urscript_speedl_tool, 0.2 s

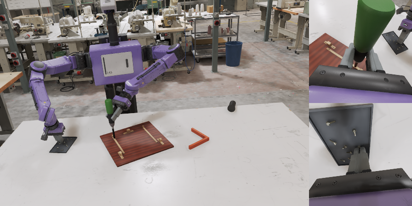R -582 784 1236, 1 95 31, -100 0 2, 2. L -277 653 1229, -54 50 -68, -79 0 62, 31. Base. Camera 1562, -3 43 90, 100 7 0

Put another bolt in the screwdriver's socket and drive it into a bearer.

speedl(in_tool([0.001, 0.004, -0.001, -0.01, 0.02, 0.01]), a=5) # right
rq_move(255) # right
speedl(in_tool([0.000, 0.000, 0.000, 0.00, 0.00, 0.00]), a=5) # left
rq_move(255) # left
set_base([0.000, 0.000, 0.00])
